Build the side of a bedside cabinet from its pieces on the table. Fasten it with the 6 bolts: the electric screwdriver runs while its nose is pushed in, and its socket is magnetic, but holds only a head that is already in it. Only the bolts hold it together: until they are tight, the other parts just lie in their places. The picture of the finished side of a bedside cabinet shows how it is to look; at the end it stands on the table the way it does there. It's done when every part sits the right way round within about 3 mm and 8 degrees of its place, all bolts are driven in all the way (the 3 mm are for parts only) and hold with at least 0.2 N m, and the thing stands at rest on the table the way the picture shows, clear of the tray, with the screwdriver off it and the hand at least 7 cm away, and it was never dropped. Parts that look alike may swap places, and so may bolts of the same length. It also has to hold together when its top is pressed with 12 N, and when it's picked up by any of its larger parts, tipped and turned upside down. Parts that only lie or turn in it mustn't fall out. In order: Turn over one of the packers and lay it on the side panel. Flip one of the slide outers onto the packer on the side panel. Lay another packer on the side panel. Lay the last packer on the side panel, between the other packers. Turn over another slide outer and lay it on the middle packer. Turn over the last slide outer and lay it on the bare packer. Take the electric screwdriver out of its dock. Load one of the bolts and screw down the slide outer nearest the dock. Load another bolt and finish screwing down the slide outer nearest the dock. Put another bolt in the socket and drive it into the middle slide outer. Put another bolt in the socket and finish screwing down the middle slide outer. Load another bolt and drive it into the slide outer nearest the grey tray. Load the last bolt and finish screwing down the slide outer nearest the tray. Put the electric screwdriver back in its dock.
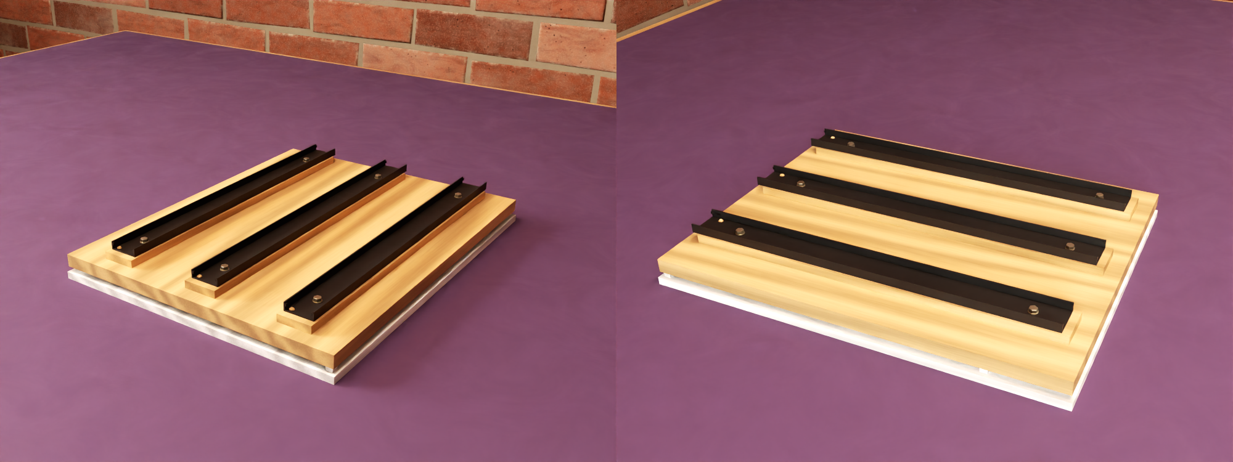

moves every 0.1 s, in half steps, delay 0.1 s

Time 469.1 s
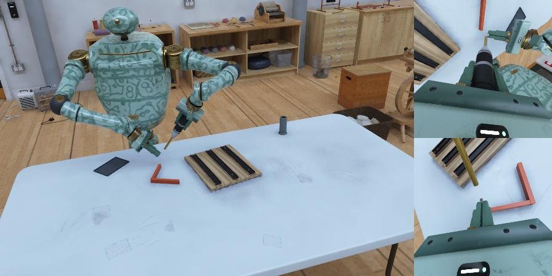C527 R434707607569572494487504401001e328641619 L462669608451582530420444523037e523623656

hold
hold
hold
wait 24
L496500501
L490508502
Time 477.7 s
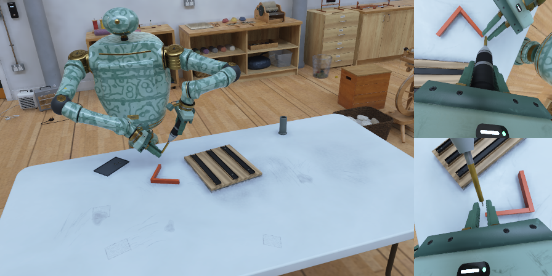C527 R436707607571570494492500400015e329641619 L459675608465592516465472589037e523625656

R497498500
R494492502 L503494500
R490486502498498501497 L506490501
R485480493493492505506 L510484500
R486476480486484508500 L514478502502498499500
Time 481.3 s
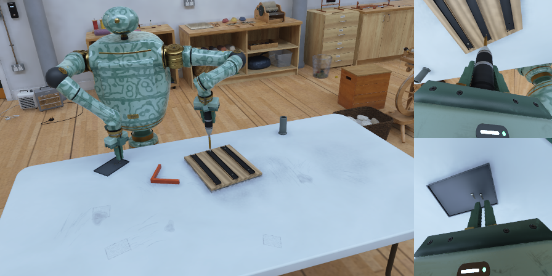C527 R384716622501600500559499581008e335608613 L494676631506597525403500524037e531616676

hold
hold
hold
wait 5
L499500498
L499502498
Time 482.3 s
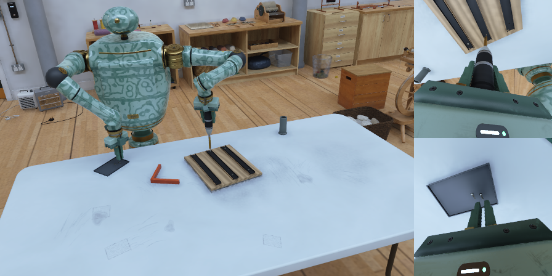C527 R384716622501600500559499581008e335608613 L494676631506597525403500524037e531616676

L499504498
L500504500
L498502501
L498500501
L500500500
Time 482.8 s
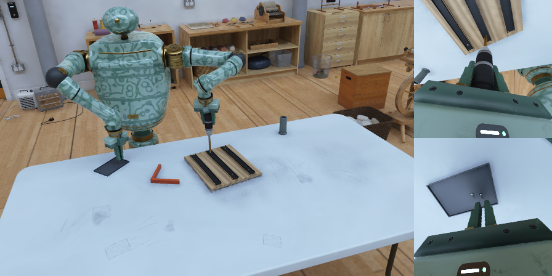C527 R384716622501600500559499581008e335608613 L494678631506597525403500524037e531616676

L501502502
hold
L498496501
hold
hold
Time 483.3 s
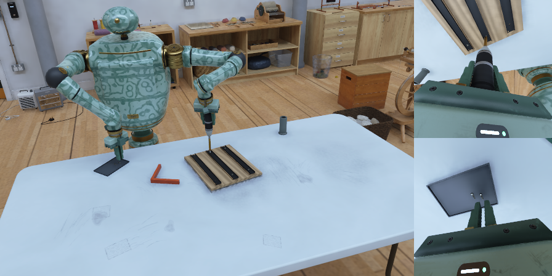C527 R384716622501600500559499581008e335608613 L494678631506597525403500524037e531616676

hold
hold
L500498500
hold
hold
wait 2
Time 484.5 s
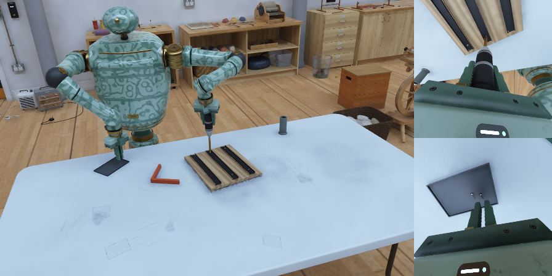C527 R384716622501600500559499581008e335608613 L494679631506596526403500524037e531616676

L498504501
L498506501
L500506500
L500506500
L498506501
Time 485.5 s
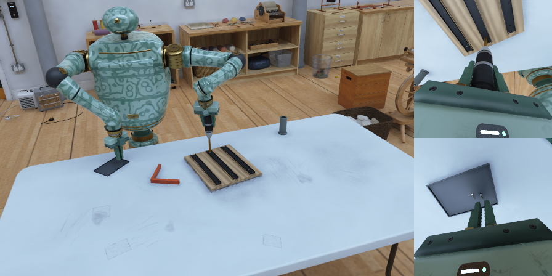C527 R384716622501600500559499581008e335608613 L494681631506596526403500524037e531617675

hold
hold
L500504503
L498506501
L500506500
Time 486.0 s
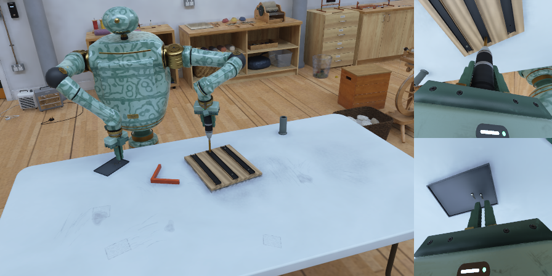C527 R384716622501600500559499581008e335608613 L494681631506597525403500524037e531617676

hold
hold
hold
hold
hold
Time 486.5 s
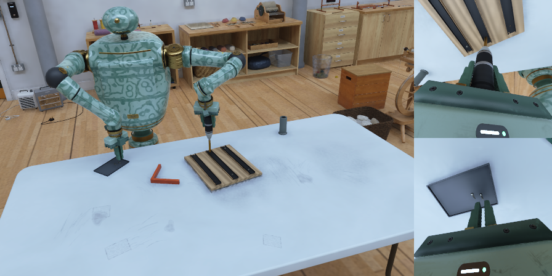C527 R384716622501600500559499581008e335608613 L494682631506596526403500524037e531617675

hold
hold
L501506502
hold
hold
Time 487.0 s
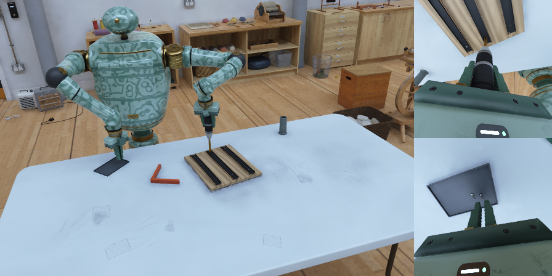C527 R384716622501600500559499581008e335608613 L494682631506596525403500524037e531617675

hold
hold
L500506500
hold
hold
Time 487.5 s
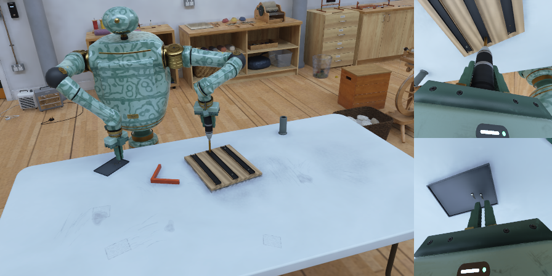C527 R384716622501600500559499581008e335608613 L494682631506596526403500524037e531617675

hold
hold
hold
L500506503
hold
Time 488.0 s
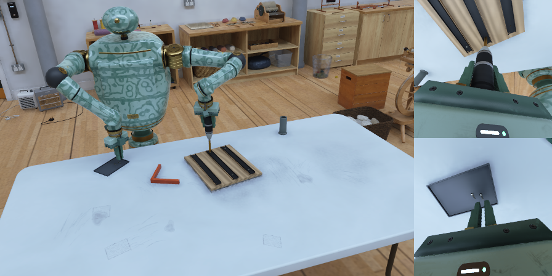C527 R384716622501600500559499581008e335608613 L494682631506596526403500524037e531617675

hold
L500504500
L500506500
hold
hold
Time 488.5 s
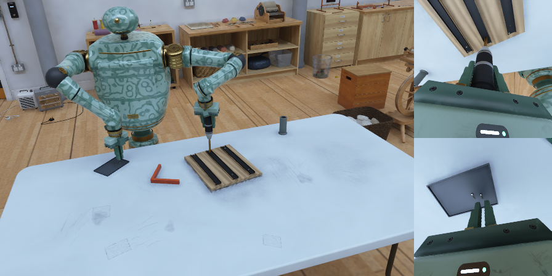C527 R384716622501600500559499581008e335608613 L494682631506596526403500524037e531617675

hold
hold
hold
L501506502
hold
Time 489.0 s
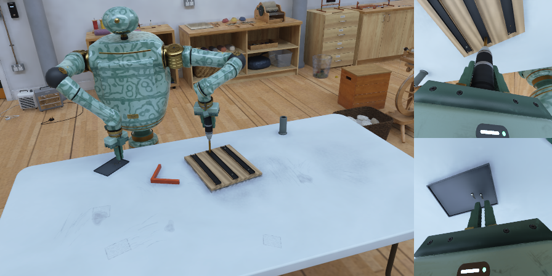C527 R384716622501600500559499581008e335608613 L494683631506596526403500524037e531618675

hold
hold
L500506500
hold
hold
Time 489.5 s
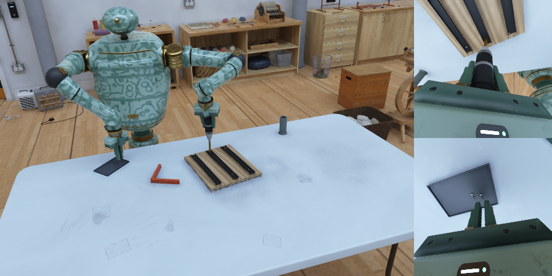C527 R384716622501600500559499581008e335608613 L494683631506596526403500523037e531618675

hold
hold
hold
hold
hold
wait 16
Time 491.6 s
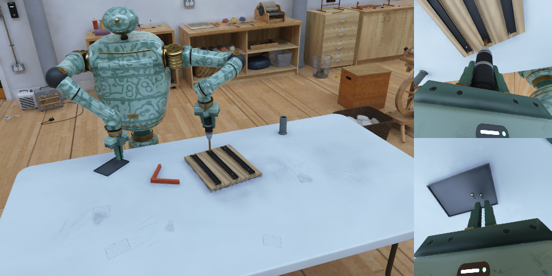C527 R384716622501600500559499581008e335608613 L494683631506596526403500524037e531618675

hold
hold
hold
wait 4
R500502500500496500500
R500508500500490500500
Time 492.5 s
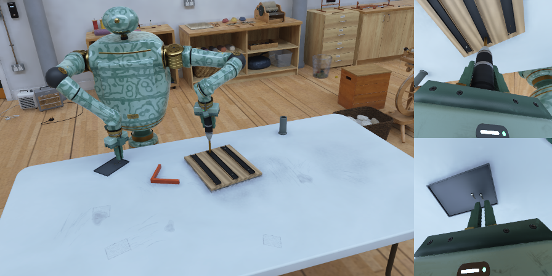C527 R384716622501600500559499581008e335608613 L494683631506596526403500524037e531618675

R500516500500486500500
R501522502500482500500
R500522503500482500500
R498520501500488500500
R500516500
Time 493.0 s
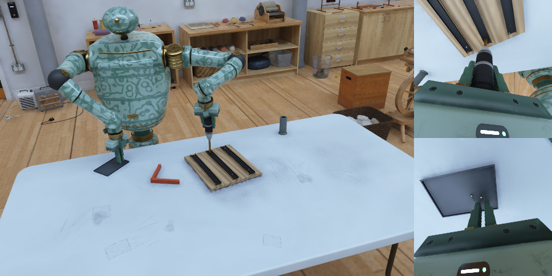C527 R384721622501600500547499588008e337611613 L494683631506596526403500524037e531618675

R500510500
R500506500
hold
hold
hold
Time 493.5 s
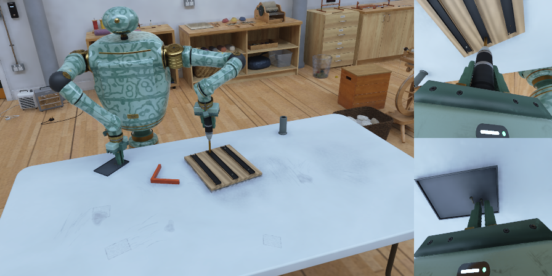C527 R384724622501600500546499589008e337613613 L494683631506596526403500524037e531618675

R500500500500500500491
hold
hold
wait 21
R502498499 L500504503
R502490499500502500500 L500496503
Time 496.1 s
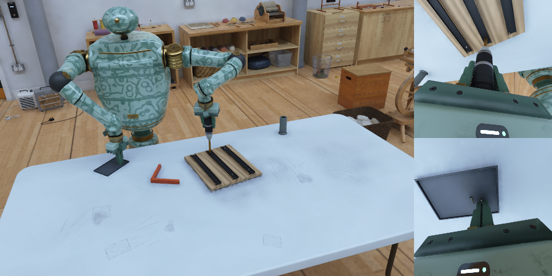C527 R384724622501600500546499589001e337613613 L494683631506596526403500524037e531618675

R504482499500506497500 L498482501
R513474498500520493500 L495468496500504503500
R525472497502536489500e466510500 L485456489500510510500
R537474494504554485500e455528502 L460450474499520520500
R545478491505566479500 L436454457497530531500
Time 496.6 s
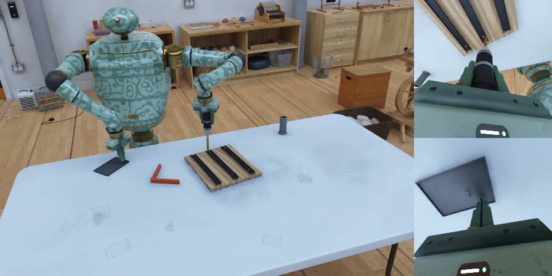C527 R388718621507600501563495578001e333612613 L492676629503597525404495529037e531617675

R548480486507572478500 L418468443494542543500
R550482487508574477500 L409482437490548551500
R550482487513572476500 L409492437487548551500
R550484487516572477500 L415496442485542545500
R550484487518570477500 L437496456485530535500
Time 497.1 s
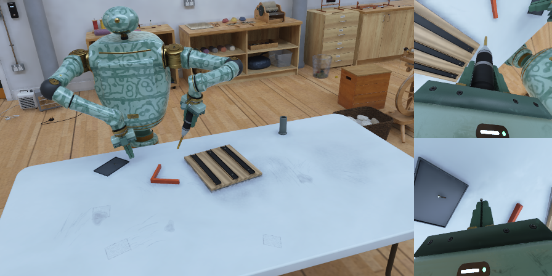C527 R402712617526596498595475521002e325621614 L469670613473593523433464565037e526620661

R550484487522570475500 L462496473489520522500
R549486490524570476500 L483496490
R548488488527568476500e492546513 L494498499498502504500
R549490490529566475500 L498498501
R549490490532566475500
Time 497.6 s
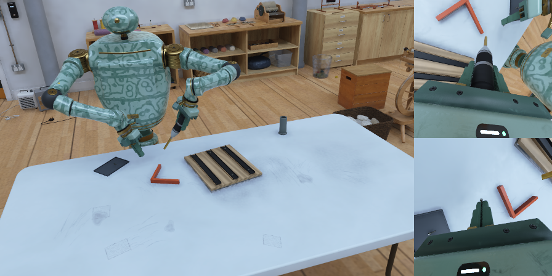C527 R415709612544590496578459453001e322633617 L462670608462590521447460575037e523623656

R549490490536564475500
R551492489538562474500
R551494489540560474500
R551494489542558476500
R548494491542554476500
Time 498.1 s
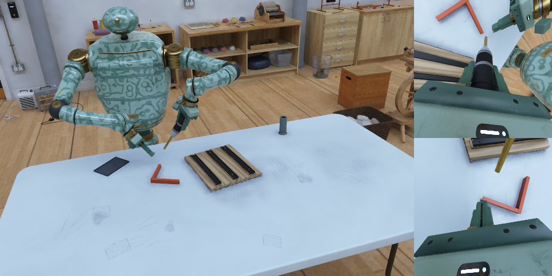C527 R427707609561579496527474407001e323649624 L462670608462590521447460575037e523623656

R541494493538548478500
R531496495529536482500
R520496498516522489500
R510498500507510495500
R503498500502502499500
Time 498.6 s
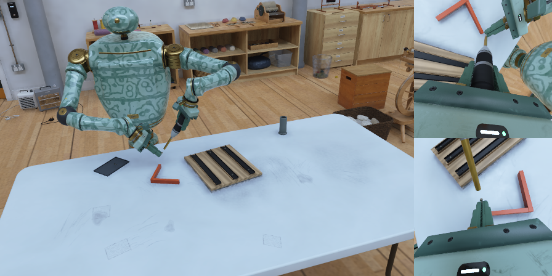C527 R435706607571571493492499400001e327660630 L462670608462590521447460575037e523623656

hold
hold
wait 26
L498500501
L494508502
L491514504
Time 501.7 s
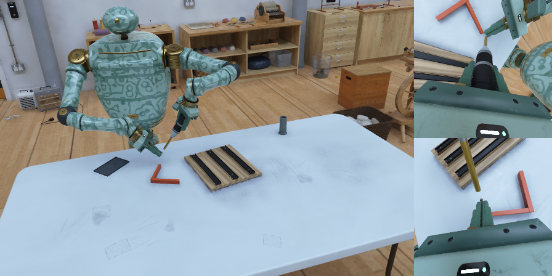C527 R436707607571571494492499400001e327660631 L462670608462590521447460575037e523624656

L491512504
L494506502
R500498503
L498498501
hold
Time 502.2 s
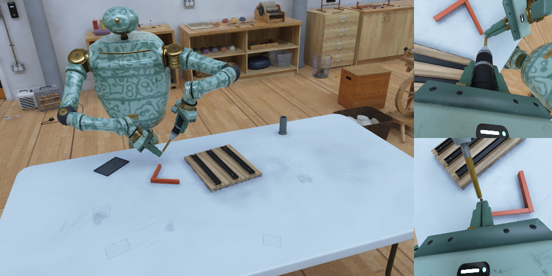C527 R436706607571570494492499400001e327660631 L460673608462590521447460575037e522625656

R500498500
hold
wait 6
L500500500493512500500
L499502498484524501500
L496502498480530502500
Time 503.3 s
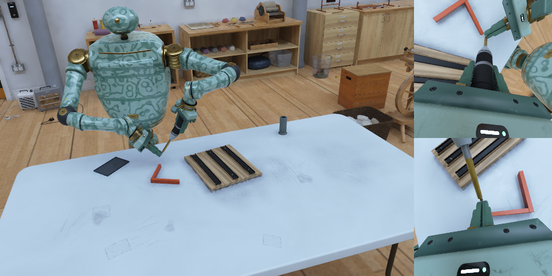C527 R436706607571571494492499400001e327660631 L460674608463591521449462577037e522625655

L497502500478532503500
L499502498478532503500
L502502499480530502500
L501500502493510500500
L499496506510484498500
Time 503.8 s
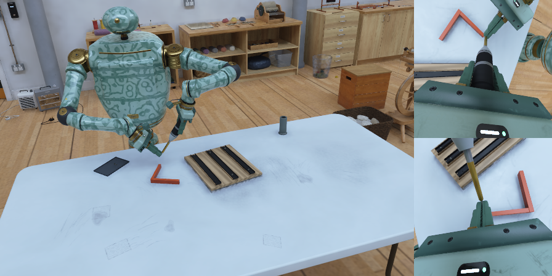C527 R436706607571571494492499400001e327660630 L460675608466593512475478594037e523624657

L497494507520470498500
L493494505523468498500
L494496502523470498500
L496496501523470498500
L497498500522470499500
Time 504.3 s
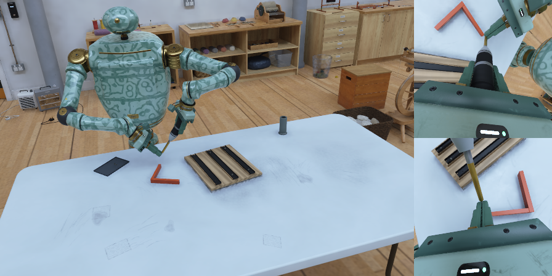C527 R436706607571571494492499400001e327660630 L459675608464592519454465582037e522625655

L498500501522470499500
L500498503522468499500
L499496506522468499500
L496496505520468498500
L495498503520468498500
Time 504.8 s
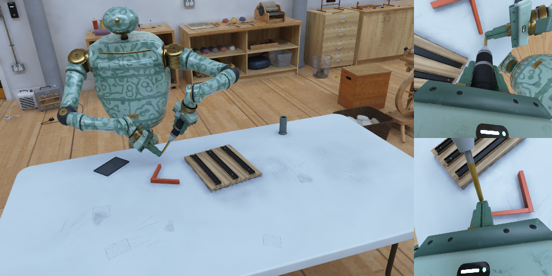C527 R436706607570571494492499400001e327660630 L459675608458587526433451556037e521627654

L497498502522470499500
L497496502522470499500
L497496502522468499500
L497498502522468499500
L497498502522470499500
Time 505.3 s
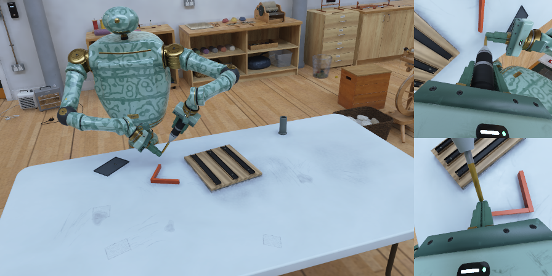C527 R435706607570571494492499400001e327660630 L458674609451582530420444523037e521629655

L496496501520470498500
L497496502514480500500
L498498501
hold
L498498501500500500500
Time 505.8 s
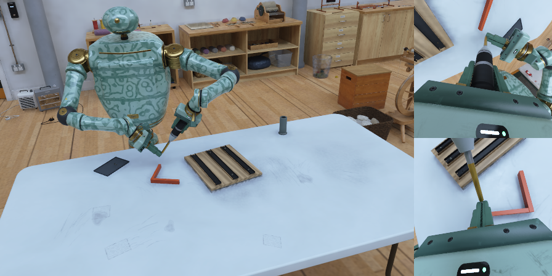C527 R436706607570571494492499400001e327660630 L458674609445578531418443497037e522630656

hold
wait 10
R501500502500500500514
R501500502500500500511
hold
hold
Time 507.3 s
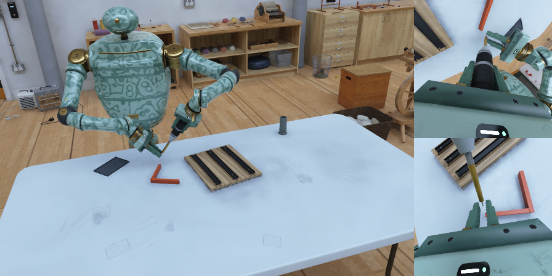C527 R436707607570571494492499400012e328660630 L458674609445578531418443497037e522630656

R496498501
R491494501 L503492500
R487488502 L507488500
R476482504494494502500 L512480496
R466480504487484506500 L520474493499500498500
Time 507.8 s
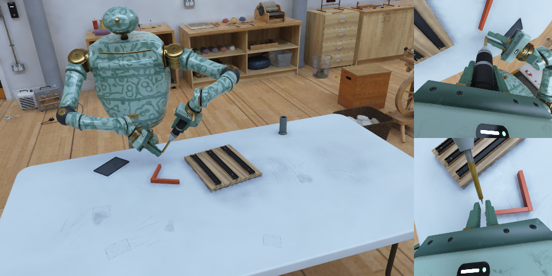C527 R434705607570571494492499400012e326659630 L458673609445578531418443497037e522629656

R457486505475470513500 L534470479498504490500
R455492509465460517500 L550472463496508483500
R455498509462452522500 L563478444494512475500
R452502509458446524500 L573488430491514467500
R451502507460442523500 L577494419491514462500
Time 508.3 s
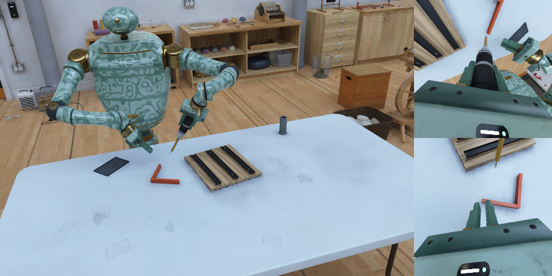C527 R424702609563578495522475406012e318649625 L470667601457585531412453503037e520623651

R452502509463440524500 L579496418491514462500
R452504509464438525500 L581500417491516462500
R451506510466438524500 L582506418491516462500
R451506510470436523500 L573514430491514467500
R451504510473436524500 L557522445493512473500
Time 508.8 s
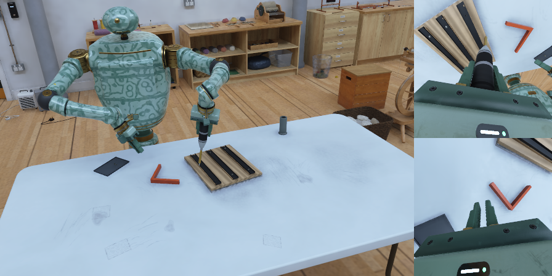C527 R412703611547588496573458446012e316634619 L491668579492595529403486518037e507613634

R452506512474436523500 L535528466497508482500
R452508512476434522500 L516530484498504490500
R453508513479432522500 L507522495
R455508512482432523500 L503510500
R455508512484432523500
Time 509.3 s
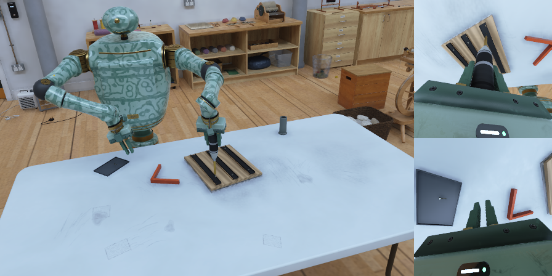C527 R399705614531595498595470510012e317620615 L500675571507596526403501524037e499615628

R452510512487430524500 L498500501
R452510512491430521500 L498498501
R454512511492430520500
R455516509495434521500
R460520509497442519500
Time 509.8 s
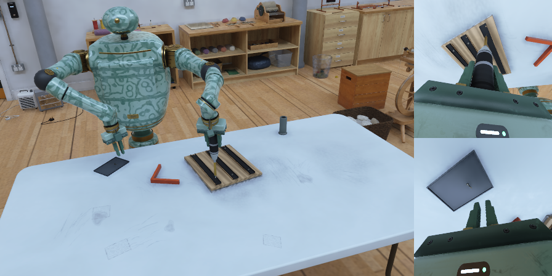C527 R387708618512599500571491569012e322609614 L500676571507596526403501524037e499616628

R472526505498458514500
R482530503499474508500
R491526504500488503500
R496518505500496500500
R498510501
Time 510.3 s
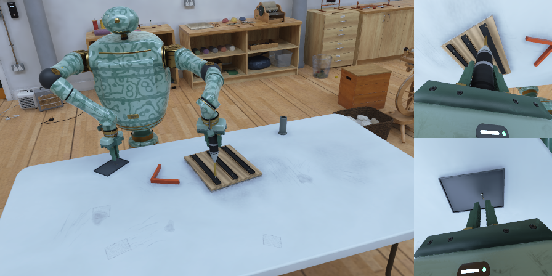C527 R380715619501600501544499590012e327609613 L500676571507596526403501524037e499616628

R500502500
hold
hold
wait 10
L497500500
L496504498
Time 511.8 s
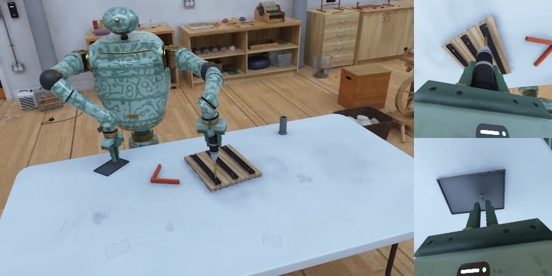C527 R380717619501600501544499590012e328610613 L500676571507596526403501524037e499616628

L498504497
L499502498
L500500500
L500500500
L498502501
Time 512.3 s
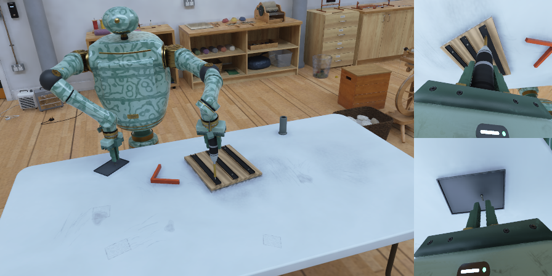C527 R380717619501600501544499590012e328610613 L499678570507596526403501524037e498617627

hold
L500498503
hold
hold
hold
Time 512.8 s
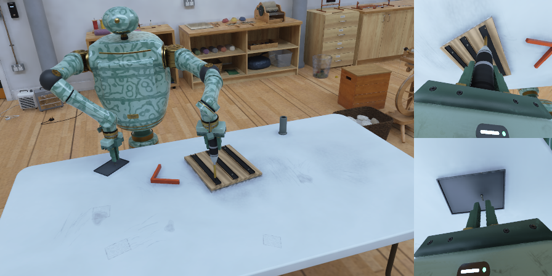C527 R380717619501600501544499590012e328610613 L499679570507596526403501524037e498617627

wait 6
L498498501
L498502501
L500506500
L500506500
L498506501
L498506501
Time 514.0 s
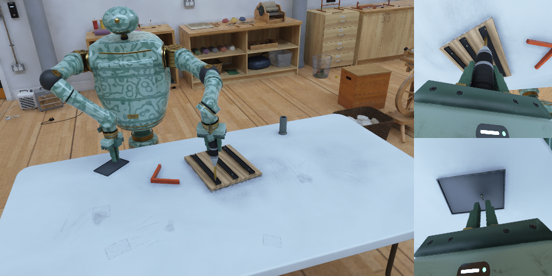C527 R380717619501600501544499590012e328610613 L500680570507596526403501524037e497618627

L498508501
hold
hold
L500504500
L501506502
